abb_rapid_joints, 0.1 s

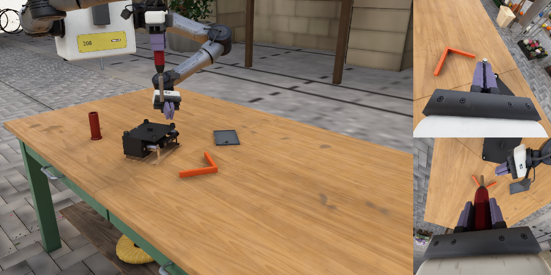R joints 103 10 -90 70 101 -96 9, 589 1 1182, 0 1 -100, -79 62 0, 30. L joints 76 32 -114 114 -12 -63 -65, 537 54 934, 87 -34 -37, -30 -94 16, 3. Torso joints 370. Base. Camera 1633 -539 1363, -76 52 -39, 57 82 -2
T_ROB_R: MoveAbsJ [103.2,9.7,-90.2,69.8,101.4,-95.8,8.7], vmax, fine, tool0;
T_ROB_R: g_MoveTo 30.1;
T_ROB_L: MoveAbsJ [75.9,32.0,-113.9,114.3,-11.5,-63.0,-65.0], vmax, fine, tool0;
T_ROB_L: g_MoveTo 2.8;
Set_torso [370.3];
Set_base [0.0,0.0,0.0];

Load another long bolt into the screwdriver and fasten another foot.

T_ROB_R: MoveAbsJ [103.2,9.7,-90.2,69.7,101.4,-95.7,8.6], vmax, fine, tool0;
T_ROB_R: g_MoveTo 0.4;
T_ROB_L: MoveAbsJ [75.5,25.7,-114.4,107.6,-18.8,-65.0,-68.3], vmax, fine, tool0;
T_ROB_L: g_MoveTo 0.0;
Set_base [0.0,-0.2,0.0];
